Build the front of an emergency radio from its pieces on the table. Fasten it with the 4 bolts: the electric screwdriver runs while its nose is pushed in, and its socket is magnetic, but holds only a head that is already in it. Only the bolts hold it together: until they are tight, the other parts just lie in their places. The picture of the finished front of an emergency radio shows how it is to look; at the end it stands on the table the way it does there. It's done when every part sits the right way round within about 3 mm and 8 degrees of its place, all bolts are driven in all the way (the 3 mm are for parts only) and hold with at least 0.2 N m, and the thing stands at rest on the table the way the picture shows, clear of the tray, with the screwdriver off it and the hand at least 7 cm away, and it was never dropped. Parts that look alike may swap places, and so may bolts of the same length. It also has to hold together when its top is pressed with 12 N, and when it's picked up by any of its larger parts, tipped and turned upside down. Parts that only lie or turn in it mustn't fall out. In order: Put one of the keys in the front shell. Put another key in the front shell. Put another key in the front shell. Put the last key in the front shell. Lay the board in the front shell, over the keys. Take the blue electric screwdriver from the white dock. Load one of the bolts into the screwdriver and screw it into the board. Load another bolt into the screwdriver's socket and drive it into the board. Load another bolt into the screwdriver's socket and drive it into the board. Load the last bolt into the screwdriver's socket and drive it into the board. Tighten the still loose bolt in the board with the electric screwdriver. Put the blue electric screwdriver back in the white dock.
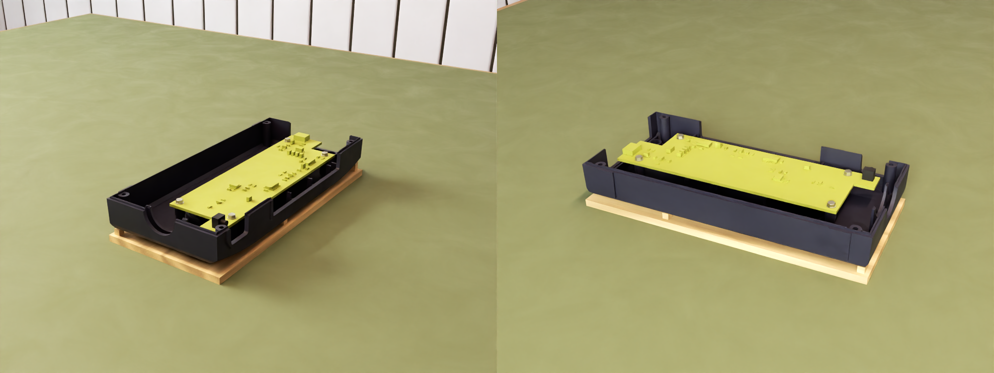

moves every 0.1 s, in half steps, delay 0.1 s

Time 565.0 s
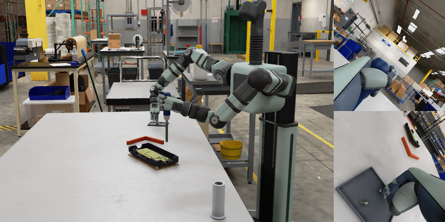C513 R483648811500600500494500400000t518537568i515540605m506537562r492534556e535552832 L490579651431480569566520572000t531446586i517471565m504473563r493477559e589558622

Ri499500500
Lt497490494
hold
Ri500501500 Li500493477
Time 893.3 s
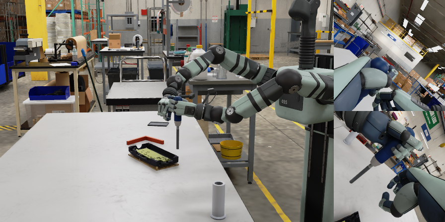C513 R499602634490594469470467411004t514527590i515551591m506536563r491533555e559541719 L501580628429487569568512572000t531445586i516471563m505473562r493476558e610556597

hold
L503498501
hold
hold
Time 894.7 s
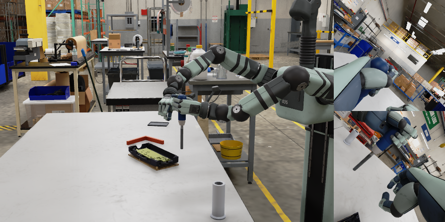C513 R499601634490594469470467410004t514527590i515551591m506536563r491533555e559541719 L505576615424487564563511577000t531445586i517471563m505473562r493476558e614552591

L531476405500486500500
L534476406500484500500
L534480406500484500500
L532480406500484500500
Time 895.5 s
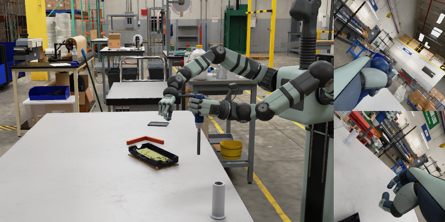C513 R499601634490595469470467410004t514527590i515551591m506536563r491533555e559541719 L517569573412487545544511589000t531445586i516471563m505473562r493476558e630547577

L527492409499484498500
L527494409497484499500
L529498410498484501500
L529504414500484500500
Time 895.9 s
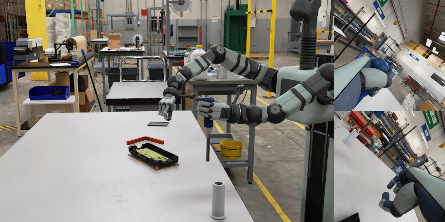C513 R499601634490595469470467410004t514527590i515551591m506536563r491533555e559541719 L522568552407487535533512594000t531445586i516471563m505473562r492476557e635548572

L527510418499486498500r499486487
L522516427499488498500
L516520450500492500500
L511522472500494500500
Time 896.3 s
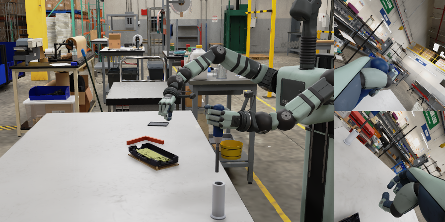C513 R500601634490595469470467410004t514527590i515551591m506536563r491533555e559541719 L527571534404487526524512596000t531445586i516471563m505473562r493476557e638553569

L506516490
L503508501
L502502504
hold
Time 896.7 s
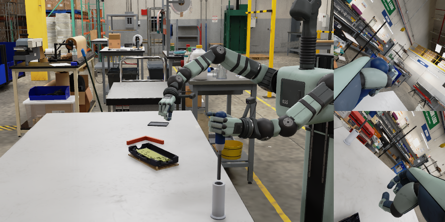C513 R500601634490595469470467410004t514527590i515551591m506536563r491533555e559541719 L527575532404487524523512597000t531445586i516471563m505473562r493476557e637556569

L502496504
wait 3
L502498504
L502502504i500493478
L504504503
L503506501
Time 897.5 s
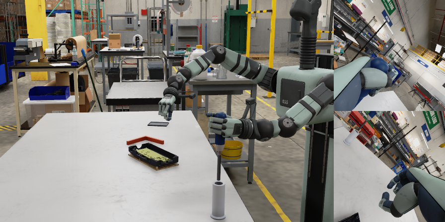C513 R500601634490595469470467410004t514527590i515551591m506536563r491533555e559541719 L527575532404487524523512597000t531445586i516471563m505473562r493476557e637557569

L503508501
L502510504
L502508504i501493478
L502506504
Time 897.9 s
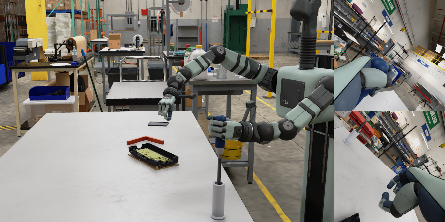C513 R500601634490595469470467410004t514527590i515551591m506536563r491533555e559541719 L527578531404487524522512597000t531445586i516471563m505473562r493476557e636559569

L502504504
L503504505
L503502505
hold
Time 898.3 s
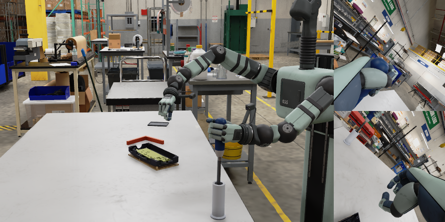C513 R500601634490595469470467410004t514527590i515551591m506536563r491533555e559541719 L527580531404487524523512597000t531445586i516471563m505473562r493476557e635560569

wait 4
Lr498486487
L504500503
L504506503
L503518501
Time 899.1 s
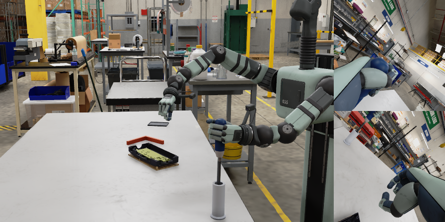C513 R500601634490595469470467410004t514527590i515551591m506536563r491533555e559541719 L527580531404487524523512597000t531445586i516471563m505473562r493476557e635560569

L501530502
L502542504
L504550503
L504550503i502493478
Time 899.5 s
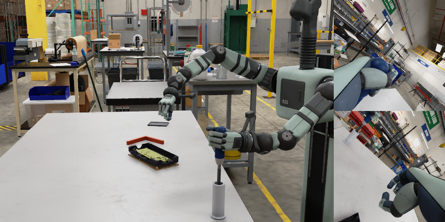C513 R500601634490595469470467410004t514527590i515551591m506536563r491533555e559541719 L527587531404487524523512597000t531445586i516471563m505473562r492476557e634565569

L503546501
L501532502
L502520504
L502508504r499486487
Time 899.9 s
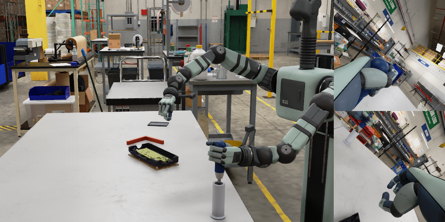C513 R499602634490595469470467410004t514527590i515551591m506536563r491533555e559541719 L527598531404487524523512597000t531445586i517471563m505473562r492476557e631573570

Li501493478
hold
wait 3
L504498503
L504500503
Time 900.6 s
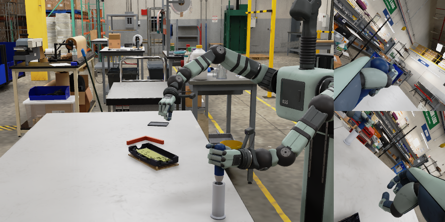C513 R499601634490595469470467410004t514527590i515551591m506536563r491533555e559541719 L527599531404487524523512597000t531445586i516471563m505473562r493476557e631574570

L504502503
L502504504
L502506504
L502508504
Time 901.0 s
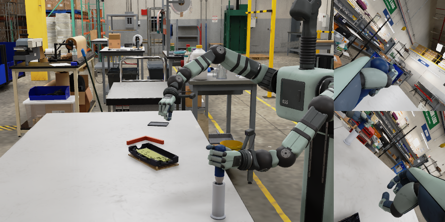C513 R500601634490595469470467410004t514527590i515551591m506536563r491533555e559541719 L528600531404487524522512597000t531445586i516471563m505473562r493476557e630575570

L503508505
L503506505
L502496504r498486487
hold
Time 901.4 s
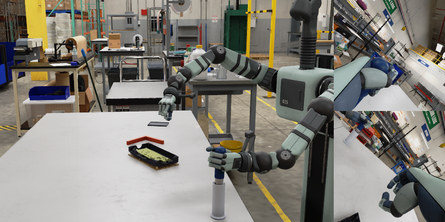C513 R500601634490595469470467410004t514527590i515551591m506536563r491533555e559541719 L528602531404486524522512597000t531445586i516471563m505473562r493476558e630577571

hold
hold
hold
hold
hold
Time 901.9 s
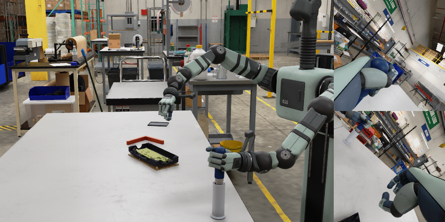C513 R500601634490595469470467410004t514527590i515551591m506536563r491533555e559541719 L527602531404487524522512597000t531445586i516471563m505473562r493476557e630576571

Lt499501501i500498496m500495494r499493492
Lt497512510i500500512m500496504r500496498
Lt494530519i501482536m500484528r499493516
Lt488551517i503452540m499460540r498476537
L502496504500500500500t489547510i503444528m499443536r496444540
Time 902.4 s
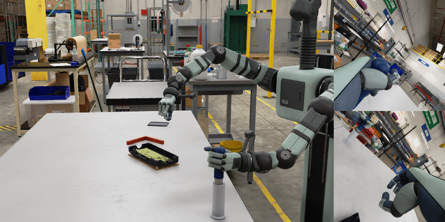C513 R500601634490595469470467410004t514527590i515551591m506536563r491533555e559541719 L527602531404487524522512597000t529458596i517470578m504470570r492475563e630576571

Lt489536501i500462508m499452518r498445528
Lt491520497i499483498m499478503
Lt494510497i498492498m500489499r501484499
Lr500491499
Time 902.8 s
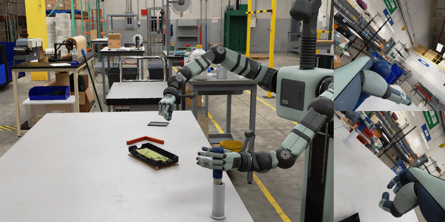C513 R500601634490595469470467410004t514527590i515551591m506536563r491533555e559541719 L527601531404487524522512597076t516505605i518418607m503416606r489420604e630576571

Lr500493499
hold
L504498503
L508498503
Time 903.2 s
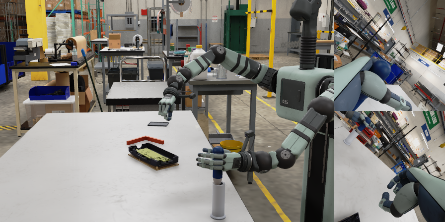C513 R500601634490595469470467410004t514527590i515551591m506536563r491533555e559541719 L527601531404487524522512597081t513510603i517411604m504411606r490410602e630576571

L516498501
L525496497
L535496494
L546498493
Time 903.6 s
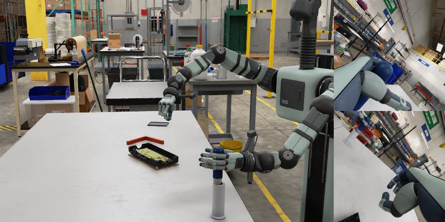C513 R499602634490595469470467410004t514527590i515551591m506536563r491533555e559541719 L530601530404487524522512597081t513510603i517411604m504410606r490410602e632575569

L556498491
L565502486
L570500484
L571500485
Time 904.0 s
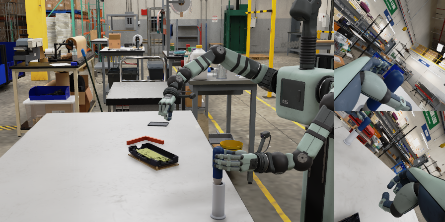C513 R500601634490595469470467410004t514527590i515551591m506536563r491533555e559541719 L541602528404487524522512597081t513510603i517411604m504410606r490410602e639571565

L567498487
L561496488
L547496491
L531496496
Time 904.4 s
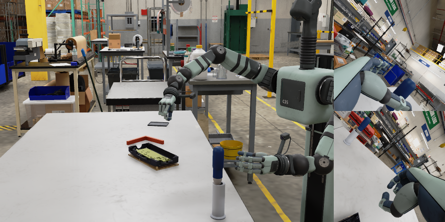C513 R500601634490595469470467410004t514527590i515551591m506536563r491533555e559541719 L555602524404487524522511597081t513510603i517411604m504410606r490410602e648569562

L518498500
L508498503
hold
hold
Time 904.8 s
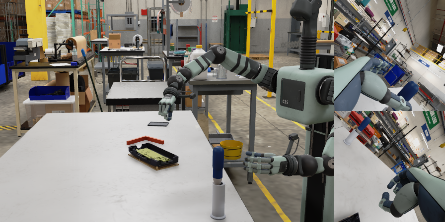C513 R500601634490595469470467410004t514527590i515551591m506536563r491533555e559541719 L560602523404487524522512597081t513510603i517411604m504410606r490410602e651568561

hold
hold
hold
hold
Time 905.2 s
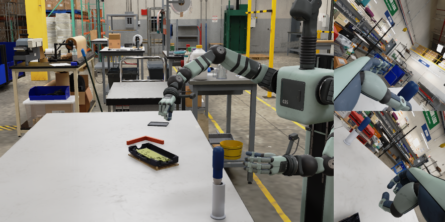C513 R500601634490595469470467410004t514527590i515551591m506536563r491533555e559541719 L560602523404487524522512597081t513510603i517411604m504410606r490410602e651568561

hold
hold
hold
hold
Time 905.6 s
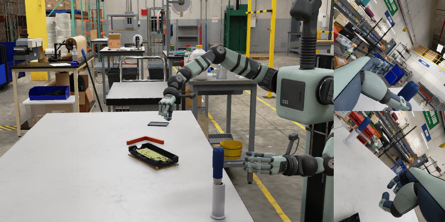C513 R500601634490595469470467410004t514527590i515551591m506536563r491533555e559541719 L560602523404487524522512597081t513510603i517411604m504410606r490410602e651568561

done
